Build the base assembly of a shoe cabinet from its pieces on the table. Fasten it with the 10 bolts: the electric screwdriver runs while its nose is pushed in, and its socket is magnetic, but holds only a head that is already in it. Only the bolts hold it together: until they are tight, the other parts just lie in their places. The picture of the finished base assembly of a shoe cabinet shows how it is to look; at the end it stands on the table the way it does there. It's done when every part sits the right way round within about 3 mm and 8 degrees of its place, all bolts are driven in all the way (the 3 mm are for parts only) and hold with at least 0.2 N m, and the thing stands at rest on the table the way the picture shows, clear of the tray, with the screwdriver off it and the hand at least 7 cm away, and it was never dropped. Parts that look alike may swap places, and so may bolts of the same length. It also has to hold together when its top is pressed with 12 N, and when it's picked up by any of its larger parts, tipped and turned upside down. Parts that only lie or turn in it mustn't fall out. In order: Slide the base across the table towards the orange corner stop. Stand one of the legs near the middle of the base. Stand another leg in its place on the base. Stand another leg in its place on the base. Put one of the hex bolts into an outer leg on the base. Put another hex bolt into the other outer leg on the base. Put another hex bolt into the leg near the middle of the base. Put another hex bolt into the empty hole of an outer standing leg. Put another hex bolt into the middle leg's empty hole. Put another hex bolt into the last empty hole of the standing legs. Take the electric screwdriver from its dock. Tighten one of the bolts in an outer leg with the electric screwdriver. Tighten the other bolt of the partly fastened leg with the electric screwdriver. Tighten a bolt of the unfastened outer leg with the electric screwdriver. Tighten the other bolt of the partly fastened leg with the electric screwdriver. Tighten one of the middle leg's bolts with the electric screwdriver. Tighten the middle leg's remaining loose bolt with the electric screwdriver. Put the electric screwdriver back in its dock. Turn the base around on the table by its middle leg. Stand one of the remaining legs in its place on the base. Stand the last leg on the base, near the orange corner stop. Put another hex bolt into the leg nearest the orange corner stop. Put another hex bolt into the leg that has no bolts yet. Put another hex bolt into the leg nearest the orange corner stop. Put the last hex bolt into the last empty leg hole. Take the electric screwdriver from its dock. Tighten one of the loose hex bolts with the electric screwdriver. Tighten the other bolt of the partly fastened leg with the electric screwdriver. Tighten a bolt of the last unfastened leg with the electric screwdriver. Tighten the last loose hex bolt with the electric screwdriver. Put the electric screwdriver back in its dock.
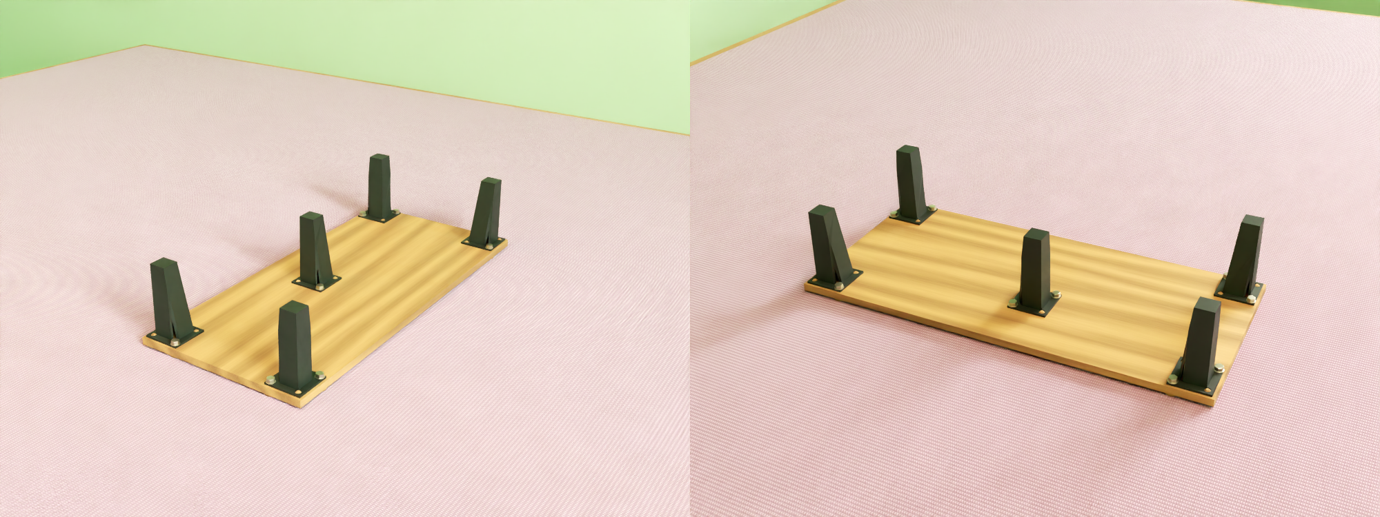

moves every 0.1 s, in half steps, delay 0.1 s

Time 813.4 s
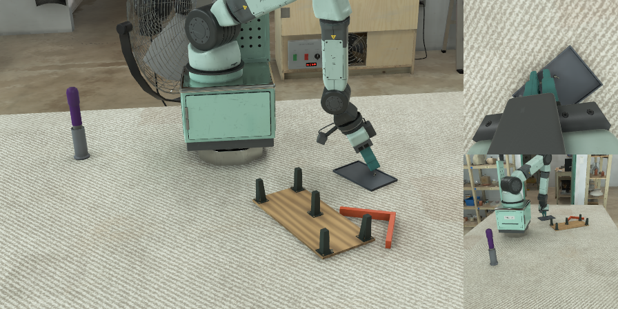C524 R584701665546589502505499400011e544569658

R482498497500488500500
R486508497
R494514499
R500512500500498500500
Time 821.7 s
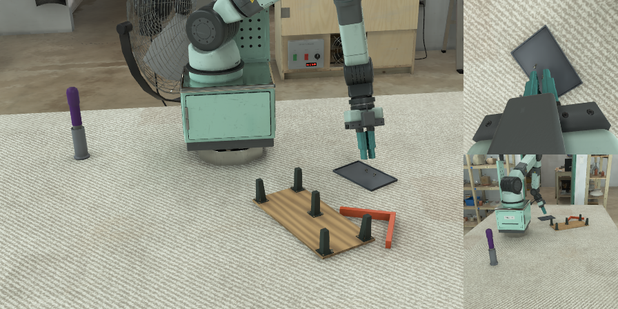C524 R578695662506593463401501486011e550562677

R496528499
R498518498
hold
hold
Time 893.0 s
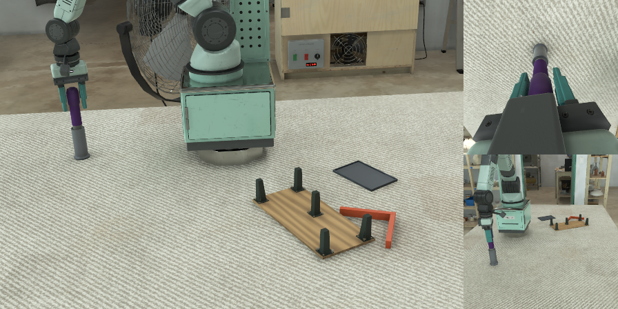C524 R375667710500600500595500531038e419541701

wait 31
R500500500
hold
hold
hold
hold
hold
hold
hold
hold
hold
R500492500
R500478500
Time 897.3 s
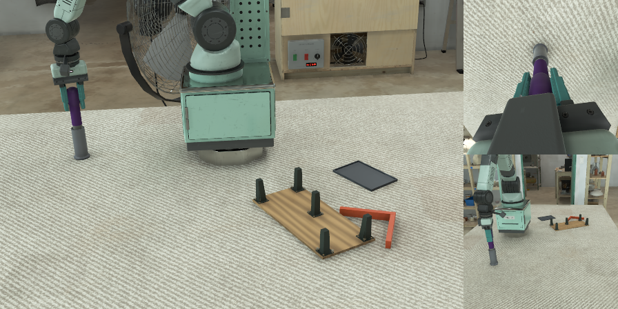C524 R375667710500600500595500531035e419541701

R500452502
R500424502
R500410502
R502408502
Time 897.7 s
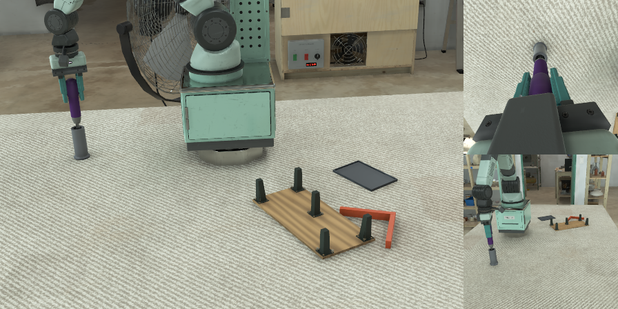C524 R375659710500600499595500531035e425536701

R502414500500498500500
R499416496500496500500
R501438476500490500500
R501466451500480500500
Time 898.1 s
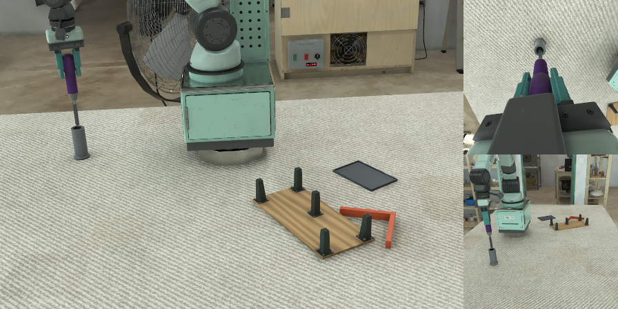C524 R376641710500600499595500532035e437529701

R506492426500470500500
R510502412500464500500e507498485
R516506405500460500500
R518506406500458500500
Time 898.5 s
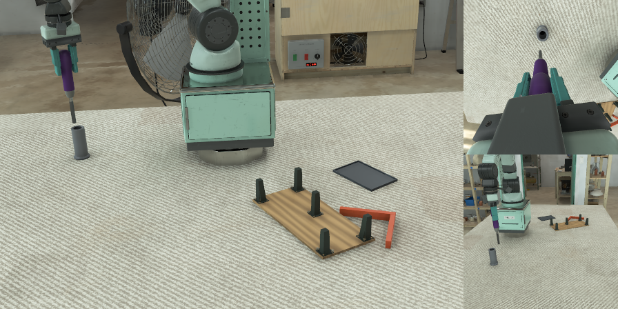C524 R377637697500600499587500549035e440528698

R520506404500458500500
R521506408500460500500
R527506411498460500500
R531506412498460500500
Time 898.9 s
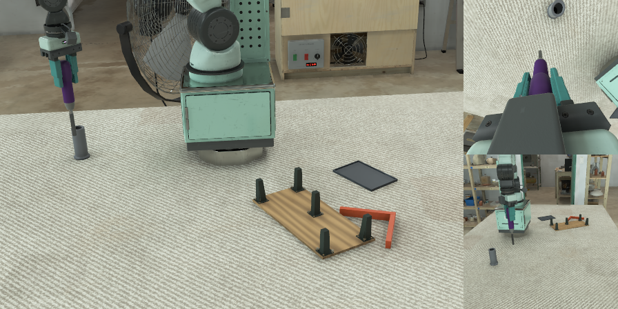C524 R381639677500600500569500572035e441528693

R535508411500460500500
R537510411500460500500
R537508413500460500500
R539506412500460500500
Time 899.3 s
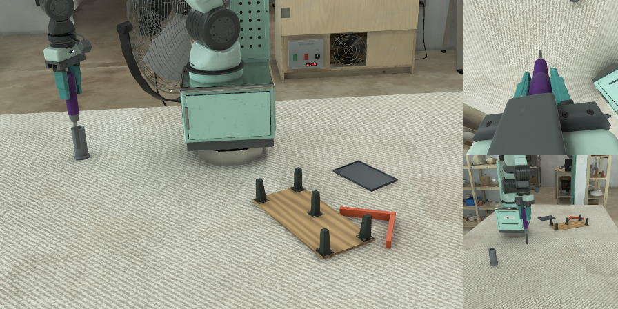C524 R388641659500600500546500589035e443528687

R544504409500460500500
R545502413498460500500
R550504416498460500500e501508476
R557506415500460500500
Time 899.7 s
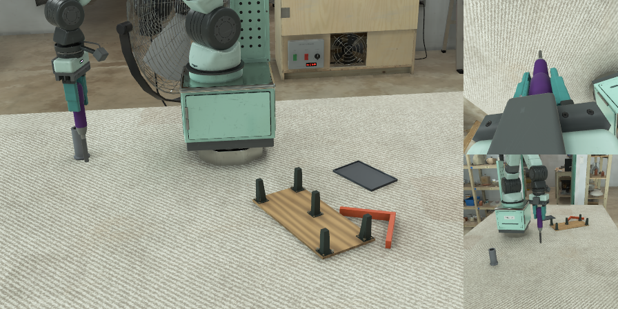C524 R396642641500600500519500598035e444530681

R558506417500460500500
R560504418500460500500
R566504421500460498500
R568504421500460500500
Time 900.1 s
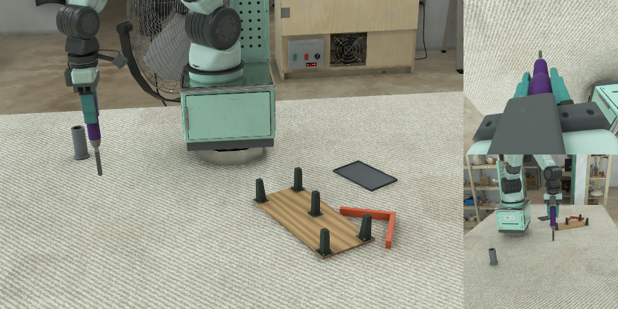C524 R408644624500600500490500600035e444532674

R571504426498460500500
R573504428498460500500
R576504431500460500500
R582504432500460500500
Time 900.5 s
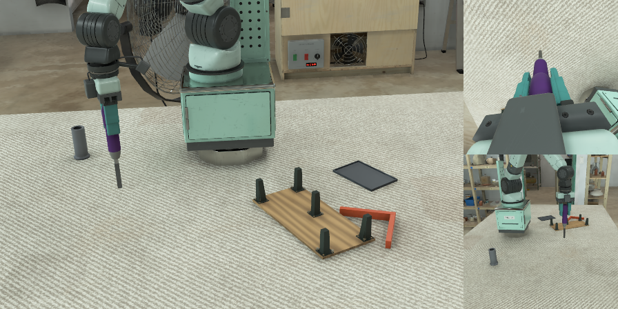C524 R422645609501600500462500593035e447534667

R588506435500460500500
R592506434500460500500e516520460
R593510438500460500500
R597510441498460498500
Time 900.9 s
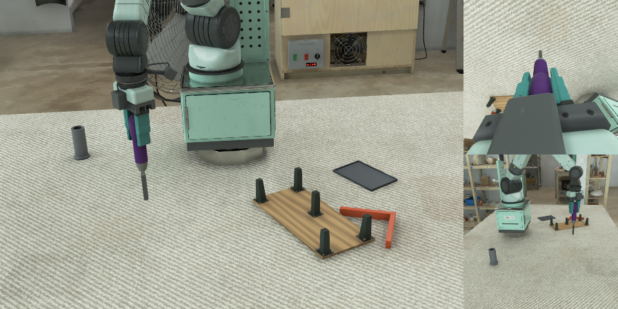C524 R440646595500600500438500578035e451538659

R600510446498462500500
R599506447500462500500
R603504452500462500500
R604504454500462500500
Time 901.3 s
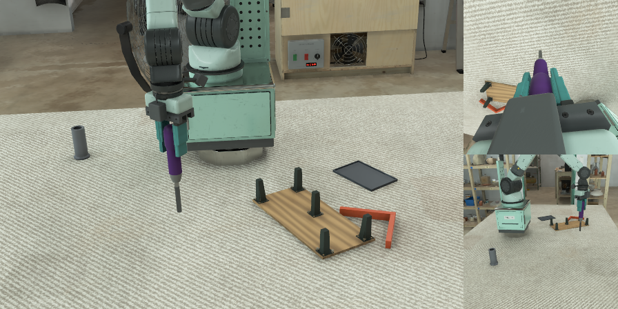C524 R460649584500600500419500558035e456542650

R609506460500464500500
R609506463500464500500
R608506469498464498500e537528466
R606506475498466500500
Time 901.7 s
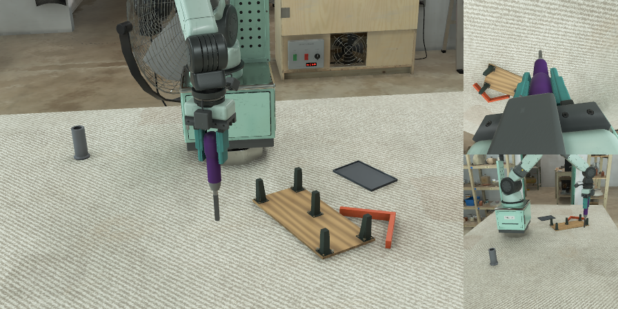C524 R482650575500600501406500535035e465547642

R608506478500466500500
R612506478500466500500
R611506482500468500500
R614504489498468500500e551534475
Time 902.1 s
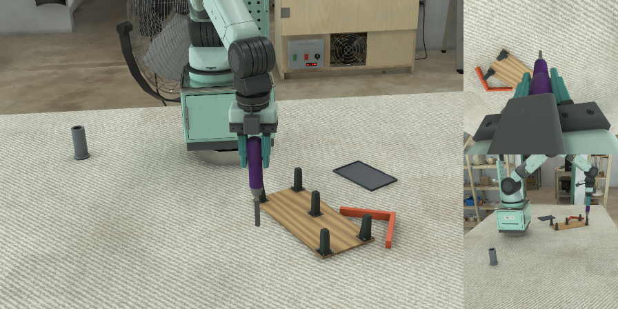C524 R504652570500600501401500511035e474553635

R605510493498470500500
R597520494500474498500
R569534493500484500500
R544546492500492500500
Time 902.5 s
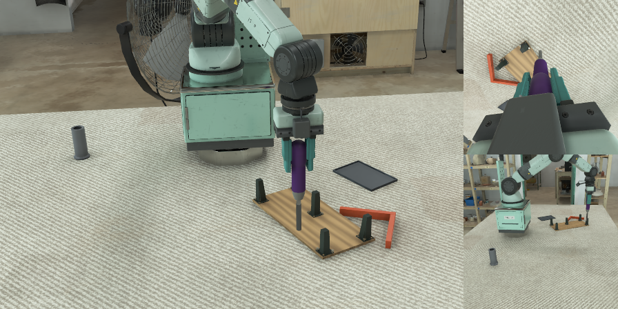C524 R525654568500600500401500490035e485561630

R522540494
R509526498
R504510499
hold
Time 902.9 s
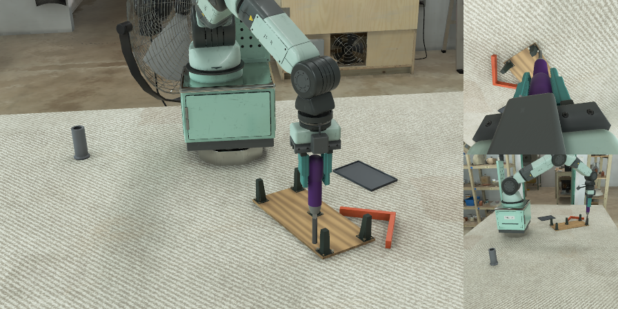C524 R532662567500600500401500486035e490567627

hold
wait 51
R502498500
R506502503
R509504506
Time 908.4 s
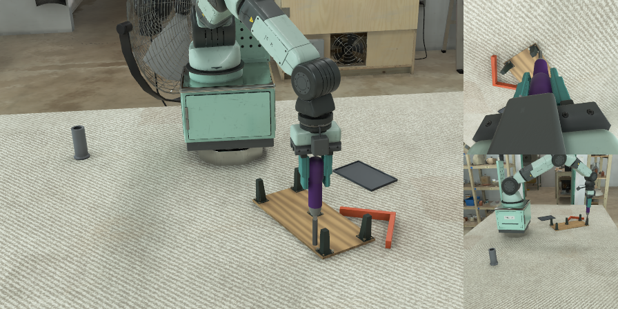C524 R532663567500600500401500486035e490567627

R507506505
R504506503
R500506500
R500506500
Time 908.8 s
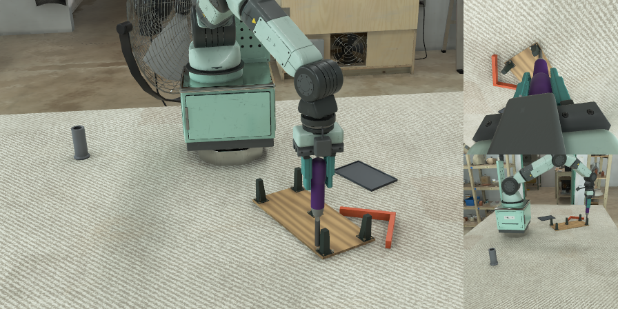C524 R533664568500600500401500486035e491568627

R500504500
R500502500
R500502500
hold
